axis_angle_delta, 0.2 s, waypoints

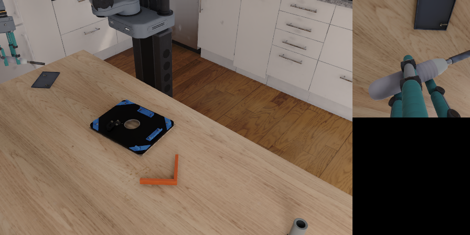R 695 -89 922, 15 25 -96, -99 10 -13, 45. Base. Camera 1112 1354 1651, -56 -53 -64, -68 73 0

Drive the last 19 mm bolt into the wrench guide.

position: 0.6 -2.6 -4.7; rotation: -0.32 0.23 -0.92 6.5; gripper: 3.0
base: 0.0 0.0 0.0
